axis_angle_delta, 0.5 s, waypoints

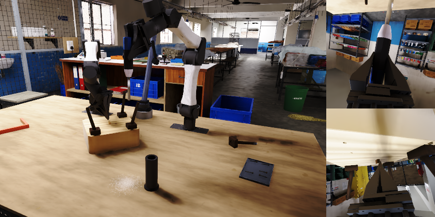R 333 -15 862, 18 73 -67, -97 23 0, 0. L 415 157 1149, 79 -42 -45, 46 89 -1, 33. Camera 1135 604 1220, -88 -37 -30, -39 92 2

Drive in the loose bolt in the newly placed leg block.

right position: 0.0 0.0 0.0
left position: -16.0 -8.1 -1.2; rotation: 0.02 0.00 -1.00 25.2; gripper: 2.4
